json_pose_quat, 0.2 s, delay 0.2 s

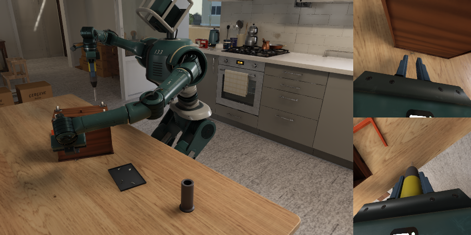R 387 -218 261, 1 0 -100, -18 -98 0, 37. L 575 252 74, -11 -67 -74, -99 16 0, 22. Base. Camera 632 1227 577, -43 -82 -38, -89 46 1
{"right": {"position": [0.387, -0.218, 0.261], "rotation": [0.001, 0.996, -0.089, 0.003], "gripper": 0.037}, "left": {"position": [0.575, 0.252, 0.074], "rotation": [0.277, 0.606, -0.708, 0.235], "gripper": 0.022}, "base": [0.000, 0.000, 0.000]}

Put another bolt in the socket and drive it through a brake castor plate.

{"right": {"position": [0.387, -0.217, 0.257], "rotation": [0.002, 0.996, -0.089, 0.003], "gripper": 0.001}, "left": {"position": [0.576, 0.252, 0.068], "rotation": [0.279, 0.605, -0.708, 0.232]}}
